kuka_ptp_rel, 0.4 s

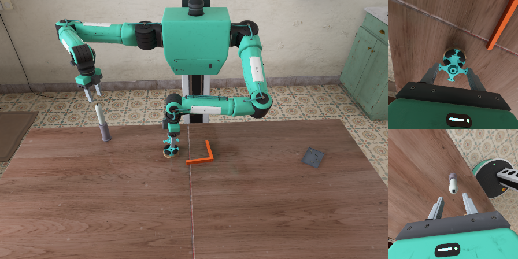R joints 76 97 -69 128 -83 94 -32, 371 -468 267, 0 2 -100, -90 43 1, 48. L joints 66 6 -85 97 67 -88 12, 468 -121 87, -1 -12 -99, 97 24 -4, 71. Torso joints 631. Base. Camera 1443 -4 989, -76 -1 -65, 0 100 0

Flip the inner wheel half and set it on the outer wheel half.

R: PTP_REL {A1 -0.18, A2 -0.05, A3 0.08, A4 0.24, A5 -0.77, A6 0.44, A7 0.29}
L: PTP_REL {A1 -0.72, A2 -3.26, A3 -3.95, A4 -5.21, A5 -1.40, A6 -1.04, A7 -4.23}
L: GRIP(59.7)
